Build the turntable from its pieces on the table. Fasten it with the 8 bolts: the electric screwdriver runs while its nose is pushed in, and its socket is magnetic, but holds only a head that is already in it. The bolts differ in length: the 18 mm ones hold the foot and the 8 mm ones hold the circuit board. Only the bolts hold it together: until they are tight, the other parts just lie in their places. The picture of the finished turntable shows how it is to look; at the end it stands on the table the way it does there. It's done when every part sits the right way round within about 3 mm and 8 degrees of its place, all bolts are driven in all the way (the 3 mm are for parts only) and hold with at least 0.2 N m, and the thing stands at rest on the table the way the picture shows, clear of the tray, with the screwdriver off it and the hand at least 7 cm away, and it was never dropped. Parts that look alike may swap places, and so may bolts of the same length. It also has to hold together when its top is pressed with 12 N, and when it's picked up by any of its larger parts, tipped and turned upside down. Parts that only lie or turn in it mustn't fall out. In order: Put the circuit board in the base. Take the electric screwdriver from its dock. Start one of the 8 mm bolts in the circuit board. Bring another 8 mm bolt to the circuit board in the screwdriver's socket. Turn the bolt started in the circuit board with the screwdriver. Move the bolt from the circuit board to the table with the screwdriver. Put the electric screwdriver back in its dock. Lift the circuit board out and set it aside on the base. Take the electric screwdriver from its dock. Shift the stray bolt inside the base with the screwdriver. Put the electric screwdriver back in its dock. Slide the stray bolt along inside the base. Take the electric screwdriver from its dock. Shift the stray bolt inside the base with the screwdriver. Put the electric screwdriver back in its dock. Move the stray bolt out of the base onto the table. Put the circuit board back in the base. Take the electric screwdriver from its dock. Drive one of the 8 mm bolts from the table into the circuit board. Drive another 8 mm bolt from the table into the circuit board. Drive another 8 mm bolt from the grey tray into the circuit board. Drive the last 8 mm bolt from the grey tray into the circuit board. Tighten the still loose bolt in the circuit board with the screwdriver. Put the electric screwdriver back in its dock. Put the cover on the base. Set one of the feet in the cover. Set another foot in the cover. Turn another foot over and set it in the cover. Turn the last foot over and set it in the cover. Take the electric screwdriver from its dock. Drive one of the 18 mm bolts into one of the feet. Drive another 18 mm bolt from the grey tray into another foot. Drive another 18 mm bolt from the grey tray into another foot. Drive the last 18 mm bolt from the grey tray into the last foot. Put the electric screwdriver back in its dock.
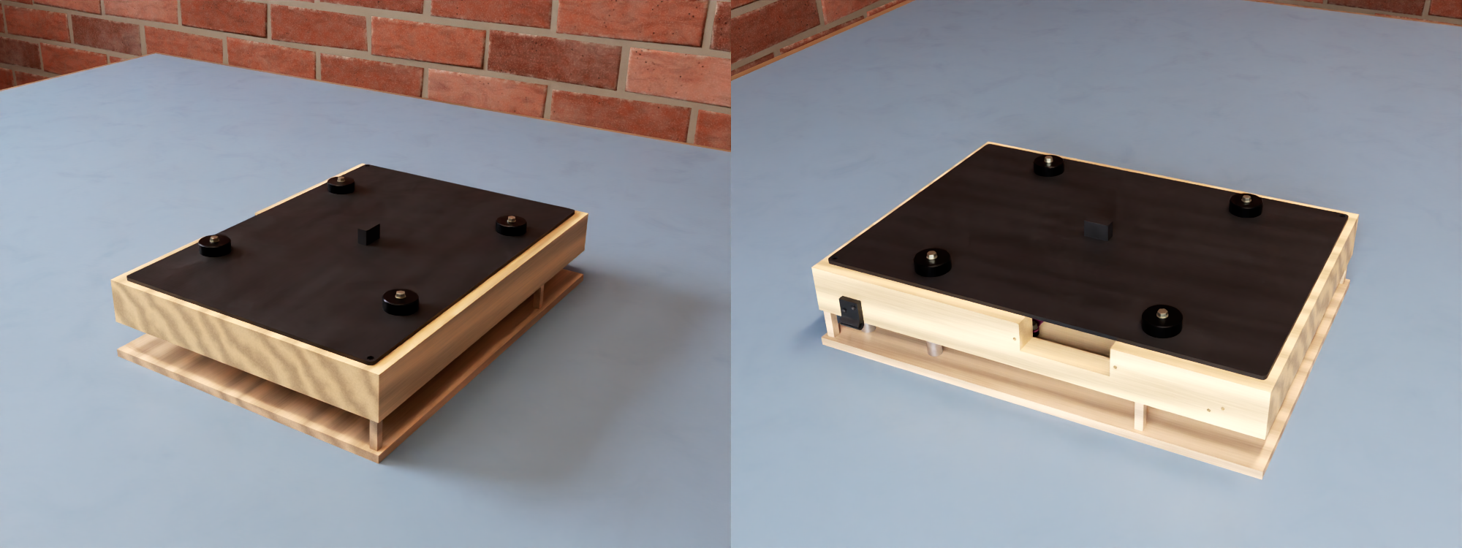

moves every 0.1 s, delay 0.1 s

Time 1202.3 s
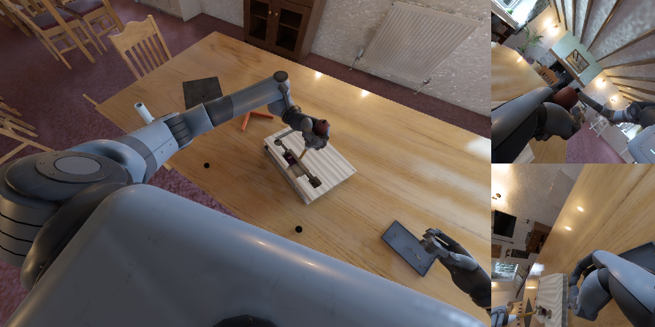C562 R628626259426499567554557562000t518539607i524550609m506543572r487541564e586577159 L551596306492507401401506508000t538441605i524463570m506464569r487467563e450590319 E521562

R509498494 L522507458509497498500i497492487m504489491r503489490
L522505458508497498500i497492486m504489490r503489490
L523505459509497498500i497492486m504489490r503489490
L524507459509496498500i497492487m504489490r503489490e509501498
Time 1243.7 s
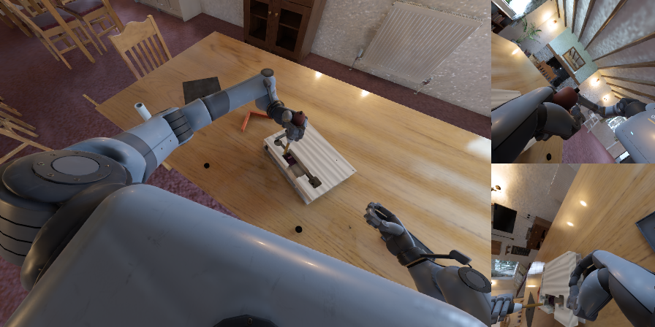C562 R594631280426499567554557562000t518539607i524550609m506543572r487541564e585578158 L536600324485496401401503515000t538441605i524463570m506464569r487467563e451586321 E521562

Li497492486m504489491r503489490
Li497492486m504489490r503489490
Li497492487m504489490r503489490
Li497492487m504489491r503489490
Li497492487m504489491r503489490
Li497492486m504489491r503489490
Li497492486m504489491r503489490
Li497492486m504489491r503489490
Li497492486m504489490r503489490
Li497492487m504489490r503489490
Li497492487m504489491r503489490
Li497492487m504489491r503489490
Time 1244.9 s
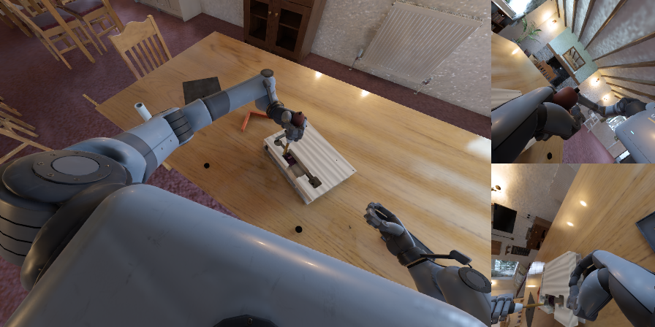C562 R594631280426499567554557562000t518539607i524550609m506543572r487541564e585578158 L535600324485496401401503515000t538441605i524463570m506464569r487467563e451586321 E521562

Li497492486m504489491r503489490
Li497492486m504489491r503489490
Li497492486m504489491r503489490
Li497492487m504489490r503489490
Li497492487m504489490r503489490
Li497492486m504489490r503489490
Li497492486m504489491r503489490
Li497492486m504489491r503489490
Li497492487m504489491r503489490
Li497492487m504489491r503489490
Li497492486m504489491r503489490
Li497492486m504489491r503489490
Li497492486m504489490r503489490
Li497492487m504489490r503489490
Li497492487m504489491r503489490
Li497492487m504489491r503489490
Li497492486m504489491r503489490
Li497492486m504489491r503489490
Li497492486m504489491r503489490
Li497492487m504489491r503489490
Li497492487m504489490r503489490
Li497492486m504489490r503489490
Li497492486m504489490r503489490
Li497492486m504489491r503489490
Li497492487m504489491r503489490
Li497492487m504489491r503489490
Li497492486m504489491r503489490
Li497492486m504489491r503489490
Li497492486m504489491r503489490
Li497492487m504489490r503489490
Li497492487m504489490r503489490
Li497492486m504489491r503489490
Li497492486m504489491r503489490
Li497492486m504489491r503489490
Li497492487m504489491r503489490
Li497492487m504489491r503489490
Li497492486m504489490r503489490
Li497492486m504489490r503489490
Li497492486m504489490r503489490
Li497492487m504489491r503489490
Li497492487m504489491r503489490
Li497492487m504489491r503489490
Li497492486m504489491r503489490
Li497492486m504489491r503489490
Li497492486m504489491r503489490
Li497492487m504489490r503489490
Li497492487m504489490r503489490
Li497492486m504489491r503489490
Li497492486m504489491r503489490
Li497492486m504489491r503489490
Li497492487m504489491r503489490
Li497492487m504489491r503489490
Li497492486m504489490r503489490
Li497492486m504489490r503489490
Li497492486m504489490r503489490
Li497492487m504489491r503489490
Li497492487m504489491r503489490
